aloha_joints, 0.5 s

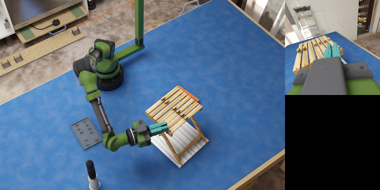R joints 48 52 31 85 34 101 -159, 499 -22 222, 28 96 2, 96 -28 -1, 6. Camera 1139 -574 1605, -48 33 -81, 57 82 0
[0.844, 0.903, 0.545, 1.486, 0.596, 1.759, -2.771, 0.06]

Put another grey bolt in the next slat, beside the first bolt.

[0.844, 0.906, 0.545, 1.486, 0.595, 1.758, -2.772, 0.23]
